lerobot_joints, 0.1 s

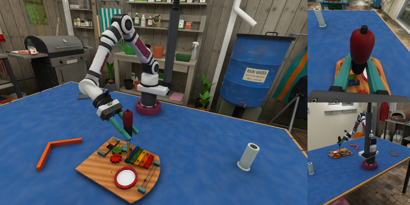R joints 14 41 104 50 78 16, 442 108 159, 21 84 -50, 97 -24 0, 29. Camera 786 292 485, -85 -28 -46, -34 94 7
{"j1.pos": 13.8, "j2.pos": 41.5, "j3.pos": 104.4, "j4.pos": 50.1, "j5.pos": 77.6, "j6.pos": 16.2, "grip.pos": 36}

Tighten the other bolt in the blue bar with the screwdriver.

{"j1.pos": 13.7, "j2.pos": 41.6, "j3.pos": 104.4, "j4.pos": 50.2, "j5.pos": 77.3, "j6.pos": 16.1, "grip.pos": 24}
